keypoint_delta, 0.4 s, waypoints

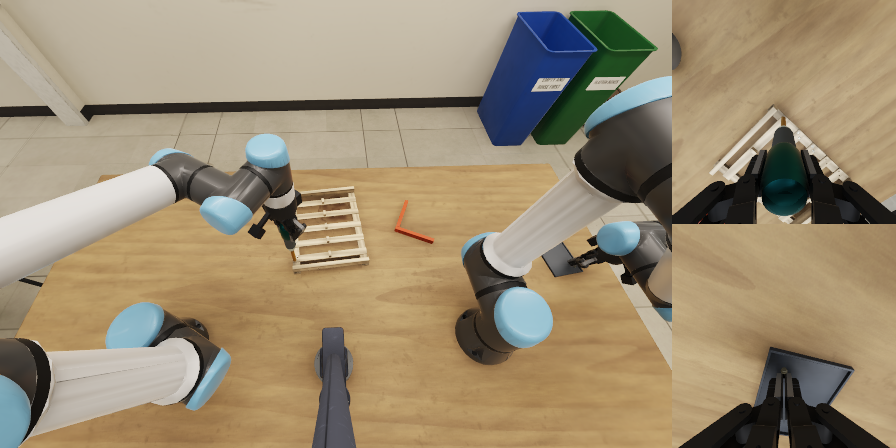R 752 817 379, -10 98 19, -89 0 -45, 2. L -130 656 394, -1 100 -1, -79 0 62, 37. Camera 850, 0 85 53, 100 0 0

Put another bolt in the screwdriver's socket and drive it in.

R483454504496500498504500501 L499504499508500495493499507
